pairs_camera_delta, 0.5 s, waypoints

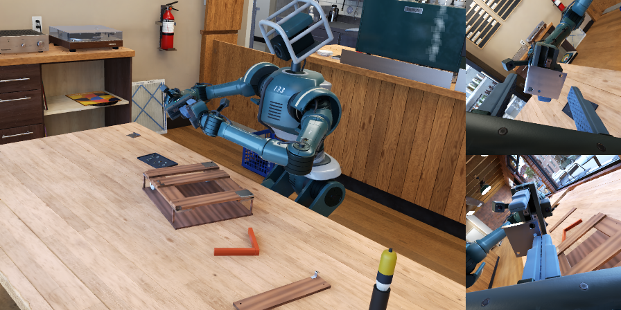R -161 -149 1848, 37 36 -85, -84 51 -15, 0. L -134 -156 1818, -36 -29 89, 42 80 43, 70. Base. Camera 803, 8 -93 -36

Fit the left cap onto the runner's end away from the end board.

R: grip=+1 | L: position x=-4 y=-2 z=+11 rotation rx=-0.4 ry=+1.0 rz=+0.5 | base forward=+0 left=+0 turn_left=+0.0
